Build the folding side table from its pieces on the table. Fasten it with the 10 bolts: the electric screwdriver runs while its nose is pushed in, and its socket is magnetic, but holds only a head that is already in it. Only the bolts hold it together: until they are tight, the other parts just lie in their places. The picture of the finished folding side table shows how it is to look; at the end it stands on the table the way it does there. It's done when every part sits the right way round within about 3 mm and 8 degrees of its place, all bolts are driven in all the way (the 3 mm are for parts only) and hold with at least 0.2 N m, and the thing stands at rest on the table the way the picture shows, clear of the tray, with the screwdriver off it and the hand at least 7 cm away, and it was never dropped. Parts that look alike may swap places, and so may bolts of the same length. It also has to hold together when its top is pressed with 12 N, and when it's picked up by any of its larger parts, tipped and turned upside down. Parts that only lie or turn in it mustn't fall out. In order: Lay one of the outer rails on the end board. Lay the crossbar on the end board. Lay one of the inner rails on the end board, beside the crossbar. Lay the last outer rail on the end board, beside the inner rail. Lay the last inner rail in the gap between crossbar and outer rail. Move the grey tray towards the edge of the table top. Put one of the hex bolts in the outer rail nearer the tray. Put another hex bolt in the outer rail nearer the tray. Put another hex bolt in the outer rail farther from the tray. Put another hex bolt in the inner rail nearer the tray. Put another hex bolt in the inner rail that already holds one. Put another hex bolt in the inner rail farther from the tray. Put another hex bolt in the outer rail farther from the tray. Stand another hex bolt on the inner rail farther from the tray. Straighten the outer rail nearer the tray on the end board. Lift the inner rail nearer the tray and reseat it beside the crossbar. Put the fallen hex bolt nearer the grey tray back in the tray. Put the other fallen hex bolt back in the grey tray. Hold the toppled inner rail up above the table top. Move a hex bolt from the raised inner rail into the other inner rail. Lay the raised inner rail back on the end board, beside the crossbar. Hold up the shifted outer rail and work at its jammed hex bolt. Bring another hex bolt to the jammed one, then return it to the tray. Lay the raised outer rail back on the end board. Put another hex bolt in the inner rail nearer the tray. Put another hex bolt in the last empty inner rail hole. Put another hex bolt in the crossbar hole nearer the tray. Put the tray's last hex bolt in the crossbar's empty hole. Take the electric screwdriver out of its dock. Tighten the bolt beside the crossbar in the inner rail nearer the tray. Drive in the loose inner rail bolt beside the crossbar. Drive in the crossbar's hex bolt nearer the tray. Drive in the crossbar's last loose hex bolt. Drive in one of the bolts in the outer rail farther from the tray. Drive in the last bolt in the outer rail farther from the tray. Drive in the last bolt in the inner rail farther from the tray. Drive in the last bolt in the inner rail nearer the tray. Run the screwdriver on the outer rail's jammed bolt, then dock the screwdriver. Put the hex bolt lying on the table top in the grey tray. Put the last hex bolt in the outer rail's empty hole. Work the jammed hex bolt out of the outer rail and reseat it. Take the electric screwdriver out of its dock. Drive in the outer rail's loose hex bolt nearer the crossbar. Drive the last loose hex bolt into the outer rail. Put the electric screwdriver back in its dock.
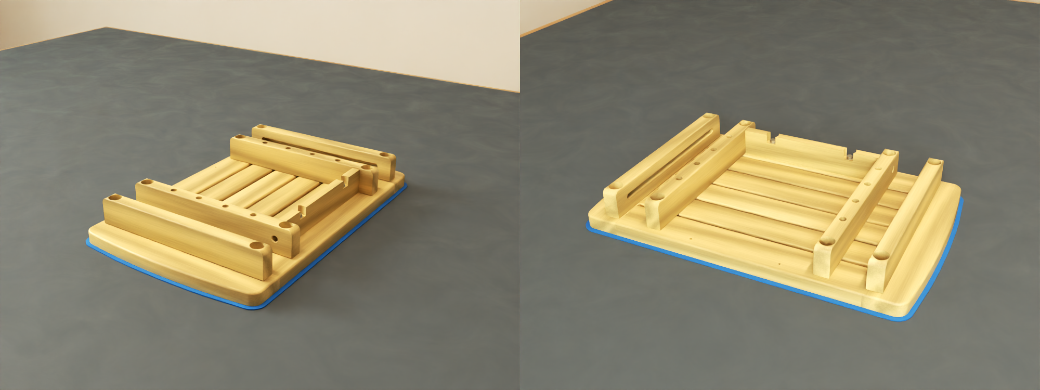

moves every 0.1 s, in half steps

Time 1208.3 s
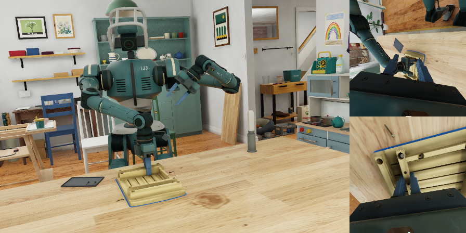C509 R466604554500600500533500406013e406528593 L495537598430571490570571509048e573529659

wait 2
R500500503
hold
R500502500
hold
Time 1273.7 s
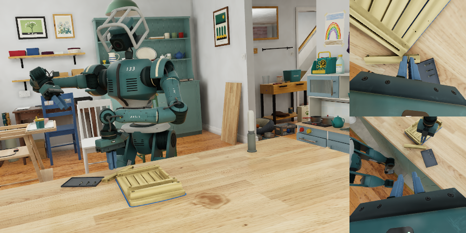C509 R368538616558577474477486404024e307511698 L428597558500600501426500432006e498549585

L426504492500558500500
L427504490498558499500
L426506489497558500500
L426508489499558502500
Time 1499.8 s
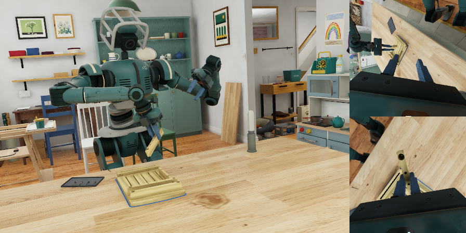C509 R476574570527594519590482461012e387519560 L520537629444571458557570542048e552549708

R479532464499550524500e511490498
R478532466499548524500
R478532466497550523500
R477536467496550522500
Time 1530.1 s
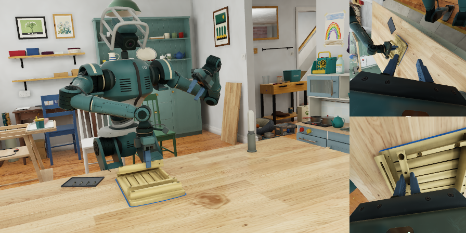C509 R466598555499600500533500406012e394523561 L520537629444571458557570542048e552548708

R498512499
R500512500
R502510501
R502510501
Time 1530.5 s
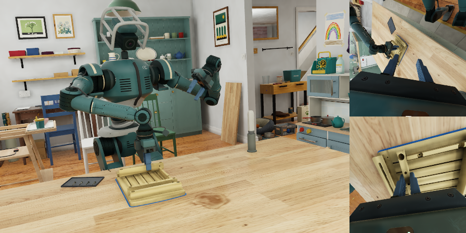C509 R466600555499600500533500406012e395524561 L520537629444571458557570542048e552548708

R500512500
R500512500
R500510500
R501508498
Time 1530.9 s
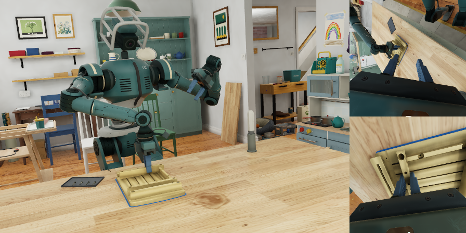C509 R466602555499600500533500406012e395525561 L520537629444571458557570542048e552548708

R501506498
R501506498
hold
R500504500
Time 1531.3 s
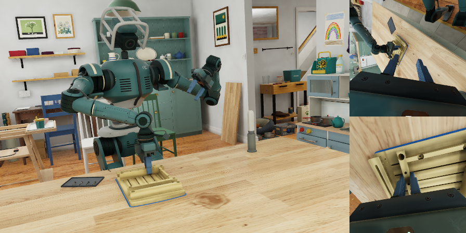C509 R466604554499600500533500406012e396526561 L520537629444571458557570542048e552548708

R500504500
R500506500
hold
R500506500
R500508500
hold
R500500500
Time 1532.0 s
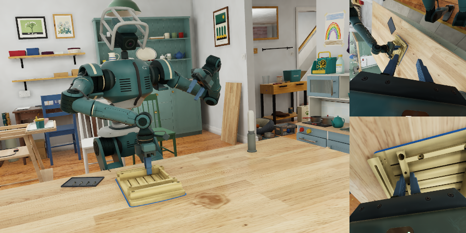C509 R466604554499600500533500406012e396526562 L520537630444571458557570542048e552548708

hold
hold
hold
hold
hold
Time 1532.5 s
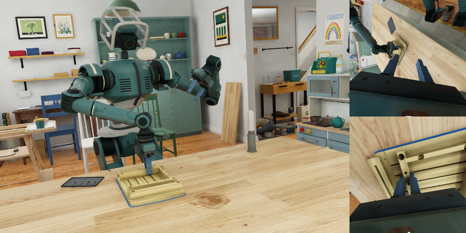C509 R466604554499600500533500406012e396526561 L520537629444571458557570542048e552548708

hold
hold
hold
hold
hold
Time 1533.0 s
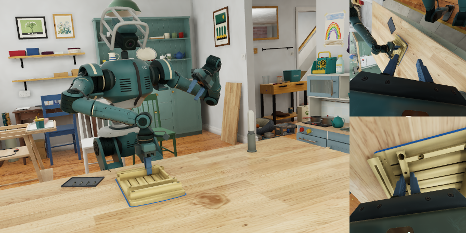C509 R466604554499600500533500406012e396526561 L520537629444571458557570542048e552548708

R500502500500500500515
R500502500500500500511
hold
hold
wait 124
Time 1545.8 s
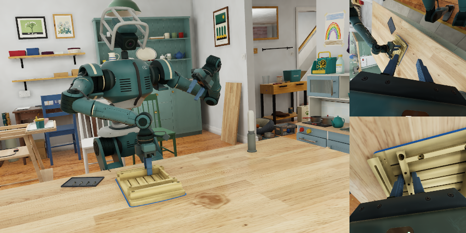C509 R466604554499600500533500406023e396526562 L520537629444571458557570542048e552548708

R500498500 L500500500498502499494
R500490500 L500500500497504498500
R500478500 L500500500493510492500
R500466500 L500500500490518487500
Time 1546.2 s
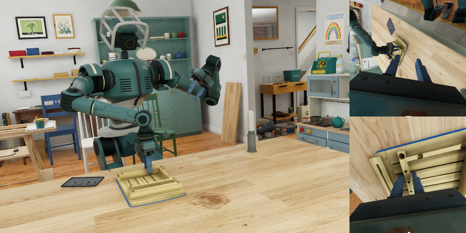C509 R466601554499600500533500406023e395525561 L520537629444572458562569536042e552548707

R499460502 L500500500485522484500
R499460502 L500500500483524482500e508484509
R500460500501500498488 L502500501482528481500
R499448504504498495500 L502500501482528481500
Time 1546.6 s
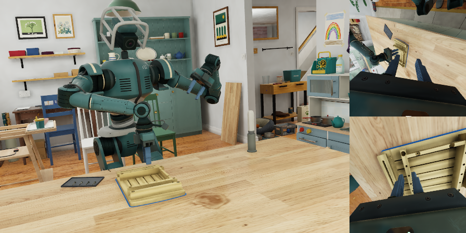C509 R466592555500600500533500406016e394521561 L520537630446574460576563514042e553546707

R497434510507496490500 L503502500482528481500
R493426520511492483500 L500500500483528482500
R489424527514490478500 L500500500483528482500e509484504
R487424530517490475500 L500500500483528482500e513476512
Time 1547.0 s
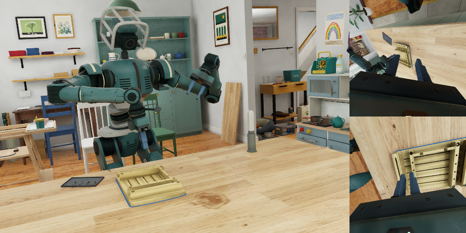C509 R464576559513599509539503408011e384517560 L520537629448576461585552489042e554545706

R485426534518490473500 L502500501483528482500
R482426537517488471500 L502500501483528482500
R479428537517488471500 L500500500483530482500
R481430538516490472500 L499500502483530482500
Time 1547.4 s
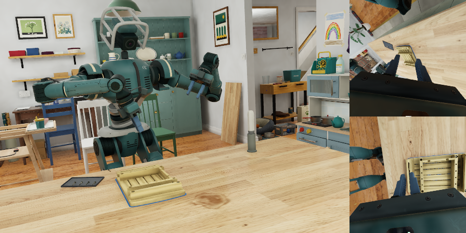C509 R461562566531593521546505412011e370514563 L520537630450578463586540467042e555543706

R480430540516490472500 L502502501485528484500e506486505
R480428543515490471500 L502500501485528484500e510478510
R480430543513490470500 L502500501485530484500
R483434539513490472500 L500500500485528484500
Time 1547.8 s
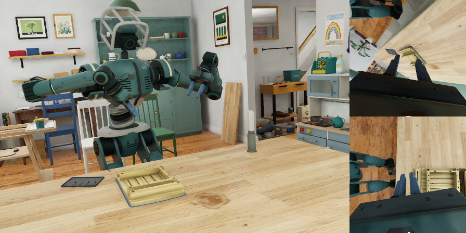C509 R456545576549580534555502416011e357513568 L520537630452580465579522443042e556540707

R482442534511492476500 L501500498488524486500
R485456526509496482500 L500500500492518491500
R489472517507498488500 L500502500495512494500
R497486508
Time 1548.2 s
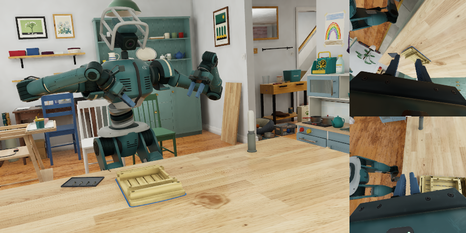C509 R453537581557572540557500418011e350512572 L520537630453581466573514433042e556541705

R500496503501498498500
hold
hold
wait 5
B500500496
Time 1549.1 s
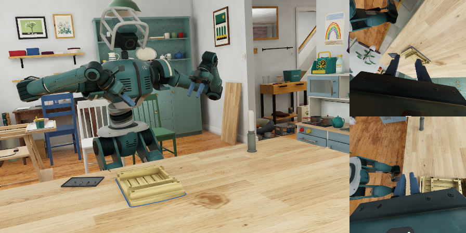C509 R453536581557571541558500418011e350512572 L520537630454582466573513433042e556540705

B500500485
B500500470
B500500456
B500500444
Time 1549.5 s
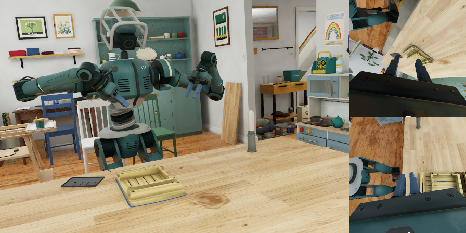C509 R445536579560571536551500414011e341512579 L516537623451582469567513427042e558540695

B500500435
B500500429
B500500428
B500500429
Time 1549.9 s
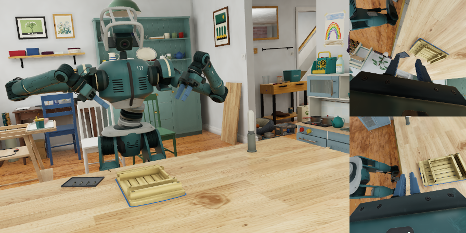C509 R424536579566571523532500405011e322512600 L502537606446582480551513415042e558541669

B500499433
B500499440
B500500451
B500500464
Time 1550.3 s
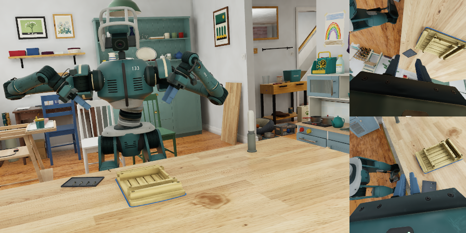C509 R405536582570571511515500401011e309512621 L487537595443582491535513407042e553540646

R502500501 B500500478
hold
hold
hold
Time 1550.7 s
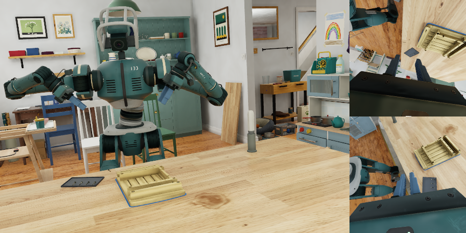C509 R401536583570571508511500401011e307512626 L484537593443582493531513406042e552540641

hold
hold
hold
hold
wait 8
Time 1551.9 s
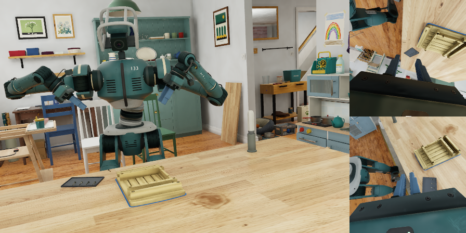C509 R401536583570571508511500401011e307512626 L484537593443582493531513406042e552540641

L494506495500500497500e499494494
L483518489500500493500e500486487
L470536477502500484500
L458552466503500477500
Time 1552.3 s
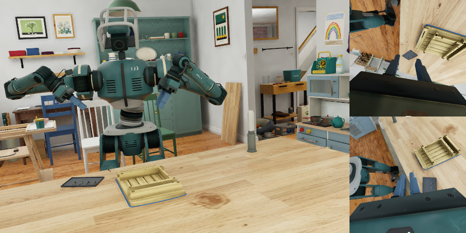C509 R401536583570571508511500401011e307513626 L479543589450586494532512406042e550539638

L449564458502500474500e455502441
L448568456503500472500e456488442
L450572457503500470500
L452574461503500470500
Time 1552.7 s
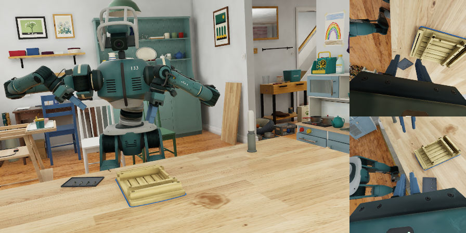C509 R401536583570571508511500401011e307512626 L468558580469595497534507406042e540538624

L451578462502500471500
L453578462502500471500
L455582463502500471500
L455584463502500474500
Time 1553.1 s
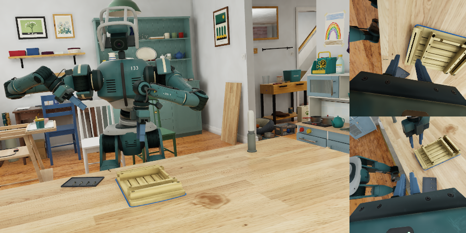C509 R401537583570571508511500401011e307512626 L459573573488599499534503406042e525541614

L460584467501500478500
L469580471501500486500
L480568480500498493500
L490550490
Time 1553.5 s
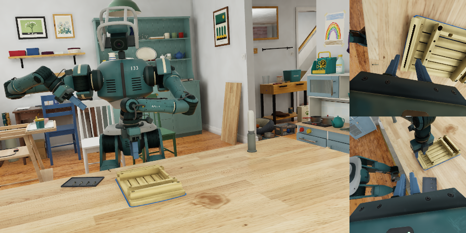C509 R401537583570571508511500401011e307512626 L452590566500600500535500406042e513544610

L496528495
L498510499
hold
hold
L500500500
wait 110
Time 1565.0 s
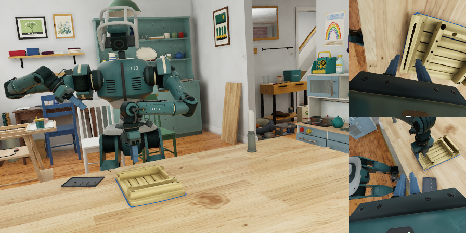C509 R401536583570571508511500401011e307512626 L452593566500600500535500406042e512546611

L502506501
L502514501
L502526501
L500536500
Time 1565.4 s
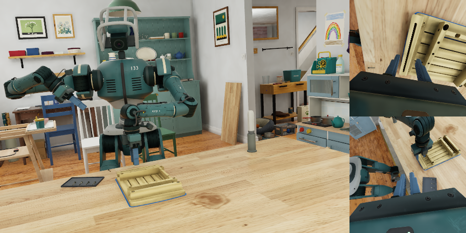C509 R401536583570571508511500401011e307512626 L452597566500600500535500406042e512547611

L500540500
L500540500
L500532500
L499522502
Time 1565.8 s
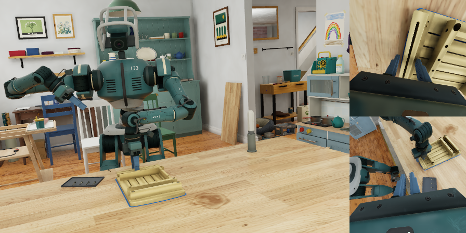C509 R401536583570571508511500401011e307512626 L452604566500600500535500406042e511550613

L500510500
hold
hold
L502500501500500500460
L500500500500500500460
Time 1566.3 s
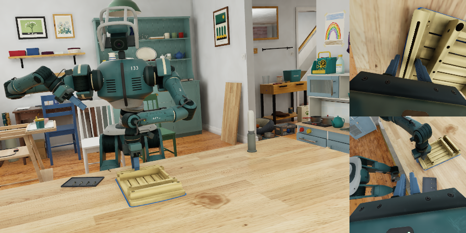C509 R401536583570571508511500401011e307512626 L452605566500600500535500406042e511550613

L500500500500500500461
hold
hold
hold
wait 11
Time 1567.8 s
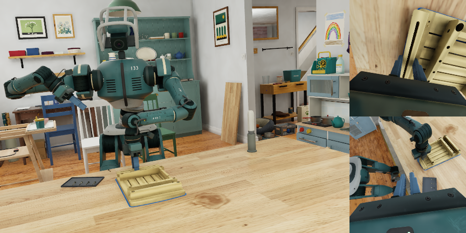C509 R401536583570571508511500401011e307512626 L452605566499600500535500406027e511550613

L500496500
L500494500e504492495
L500494500
L500492500
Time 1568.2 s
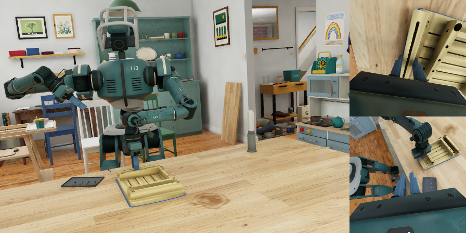C509 R401537583570571508511500401011e307512626 L452604566500600500535500406027e511549612

L500488500
L500484500
L500482500
L500478497
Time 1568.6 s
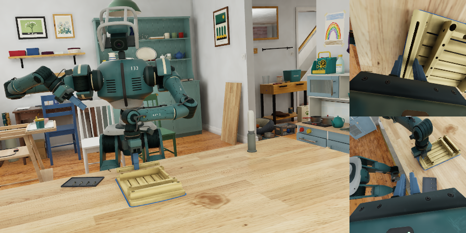C509 R401536583570571508511500401011e307512626 L452601566499600500535500406027e512548612

L500474497
L498472499
L499470502
L500470500
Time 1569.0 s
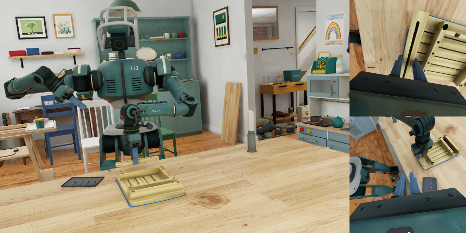C509 R401536583570571508511500401011e307512626 L452595566499600500535500406027e512546611

L500474500
L500480500
L500488500
hold
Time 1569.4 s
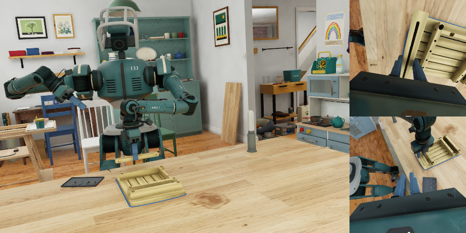C509 R401536583570571508511500401011e307512626 L452591566499600500535500406027e512545610

hold
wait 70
R502502497 L500498500
R504506491 L500494500
R506510485 L500490500499496502500
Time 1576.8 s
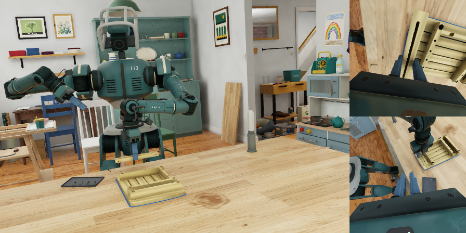C509 R402537582570571508511500401011e307513625 L452590566499600500535500406027e512544610

R507514480 L498486499499492504500
R509516479 L497484500500484510500
R510518477 L497482500499476514500
R512520474 L494480501499472517500
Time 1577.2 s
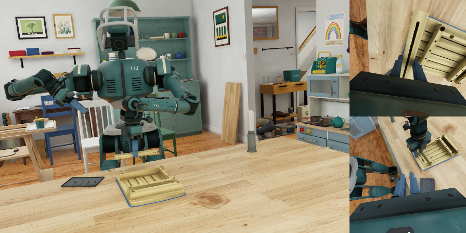C509 R403540577570571508511501401011e309514621 L451587566493600498546502411027e515545611

R512522474 L492480501501470518500
R511522473 L490482503504470518500
R509520474 L490484503504470518500
R512520474 L486484502505470519500
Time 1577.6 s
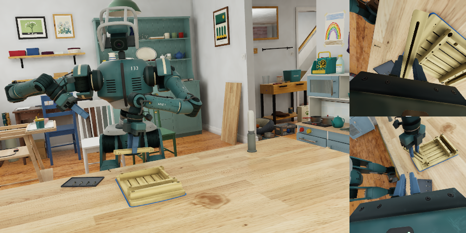C509 R406545572570571508511501401011e312516617 L450583566480598497564511424027e517548614

R513518472 L483486502505470519500
R513520472 L479488504505470519500
R514522475 L479492504508470519500
R513522477 L479494504508472519500
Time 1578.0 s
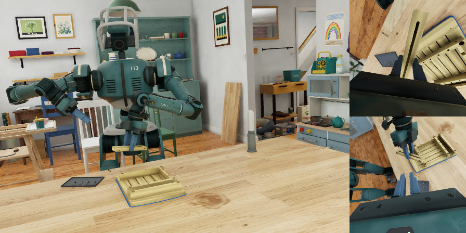C509 R409549566570571508511501401011e316518612 L446581567467594496577524441027e518551616

R513520477 L476494505508472519500
R513520477 L476494505510472520500
R513520477 L478496503511472521500
R515520476 L478498503513472520500e500516513
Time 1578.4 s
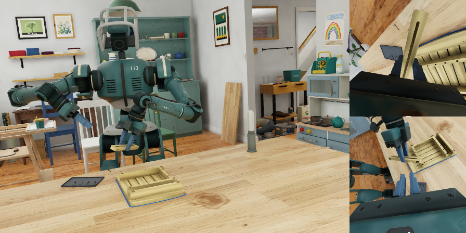C509 R412554561570571508511501401011e320520608 L441580568454589494583540460027e517556620

R516520479 L478498503513474520500
R515520481 L479498504513474520500
R515520481 L478496506514474521500
R516522479 L478498506517476521500
